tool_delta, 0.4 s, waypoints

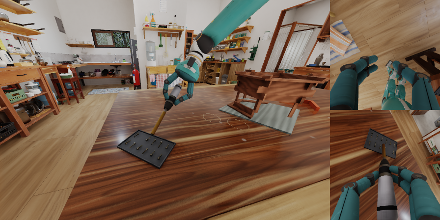R 26 131 379, -50 77 -39, -87 -44 24, 20, tips 0 -20 145, 12 17 146, -12 17 146. L -597 -54 -229, 0 100 0, 21 0 98, 33, tips 0 26 146, 12 -24 147, -12 -24 146. Base. Head -44 25. Camera 239, 0 42 91, 100 0 0

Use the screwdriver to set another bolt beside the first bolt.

R494492509501499502486t500525488i500480492m500480492 L500500501500500500499t500500500i500500500m500500500 B500500500
